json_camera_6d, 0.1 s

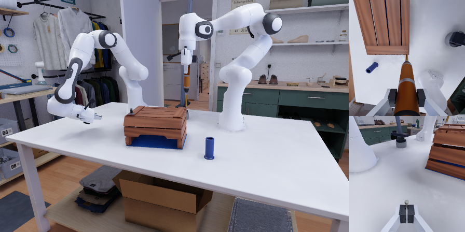R -463 10 1282, 88 24 41, 34 28 -90, 2. L 65 -246 1128, -1 96 29, 17 -28 95, 31. Camera 468, -1 -96 -29
{"right": {"position": [-0.463, 0.010, 1.282], "rotation": [0.332, -0.930, -0.160, 0.340, 0.276, -0.899], "gripper": 0.002}, "left": {"position": [0.065, -0.246, 1.128], "rotation": [-0.986, -0.058, 0.156, 0.166, -0.279, 0.946], "gripper": 0.031}}

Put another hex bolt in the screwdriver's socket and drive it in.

{"right": {"position": [-0.418, 0.012, 1.266], "rotation": [0.240, -0.936, -0.258, 0.086, 0.285, -0.955], "gripper": 0.008}, "left": {"position": [0.065, -0.245, 1.128], "rotation": [-0.986, -0.060, 0.156, 0.167, -0.285, 0.944], "gripper": 0.000}}
